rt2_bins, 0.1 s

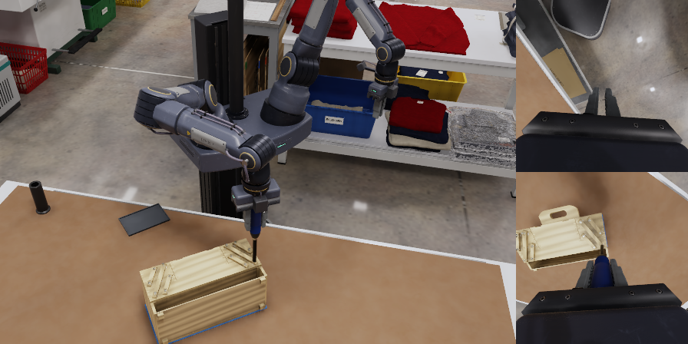R 563 -294 295, -1 0 -100, 24 97 0, 30. L 344 330 312, 0 -1 -100, -26 97 -1, 11. Base. Camera 1339 -799 1186, -66 43 -62, 54 84 2

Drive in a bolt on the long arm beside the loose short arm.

0 128 128 130 128 128 128 254 128 128 128 128 128 128 229 128 128 128
